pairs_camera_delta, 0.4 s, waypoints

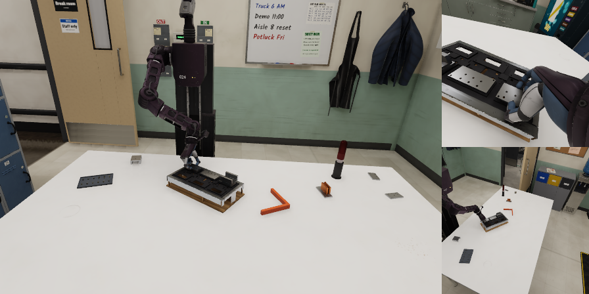R -125 99 1255, 33 93 15, -60 33 -73, 19, tips 13 17 91, 14 60 91, 6 38 53, -8 36 47, -18 35 42. Base. Camera 671, 2 -91 -41

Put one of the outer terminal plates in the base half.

position x=+0 y=+2 z=+1 rotation rx=+0.5 ry=+0.1 rz=-0.1 grip=-15 thumb thumb_x=+1 thumb_y=+8 thumb_z=-3 index index_x=+1 index_y=-7 index_z=-3 middle middle_x=+0 middle_y=+0 middle_z=+0 ring ring_x=+0 ring_y=+0 ring_z=+0 little little_x=+1 little_y=-1 little_z=+1 | base forward=+0 left=+0 turn_left=+0.0
